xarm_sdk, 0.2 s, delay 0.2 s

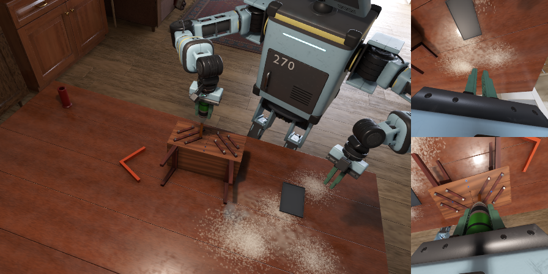R 459 -173 289, 0 -1 -100, 35 -94 1, 37. L 406 329 252, 34 -5 -94, 17 98 1, 12. Base. Camera 1142 270 1019, -59 -36 -73, -60 79 9
right.set_servo_cartesian([459.4, -172.6, 288.7, 179.6, 0.4, 20.4])
right.set_gripper_position(288)
left.set_servo_cartesian([405.7, 328.6, 251.9, 179.6, 20.0, 169.8])
left.set_gripper_position(93)
base.move(0.0, 0.0, 0.0)

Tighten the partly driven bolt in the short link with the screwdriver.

right.set_servo_cartesian([458.7, -172.1, 283.4, 179.7, 0.5, 20.4])
right.set_gripper_position(0)
left.set_servo_cartesian([406.2, 328.5, 252.2, 179.6, 20.1, 169.8])
base.move(0.0, -0.2, 0.0)
